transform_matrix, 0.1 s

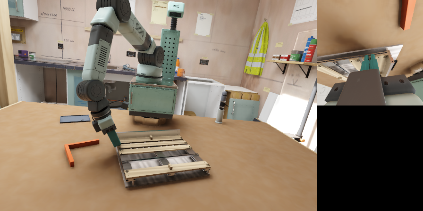R 408 -138 811, -15 39 -91, -94 -33 1, 6. Camera 1062 -43 1160, -96 8 -27, 5 99 11
matrix: 0.299 -0.943 -0.146 0.408 -0.857 -0.332 0.394 -0.138 -0.420 0.007 -0.907 0.811; gripper: 0.006

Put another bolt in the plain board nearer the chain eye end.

matrix: 0.299 -0.943 -0.145 0.408 -0.857 -0.332 0.394 -0.138 -0.420 0.007 -0.907 0.810; gripper: 0.000
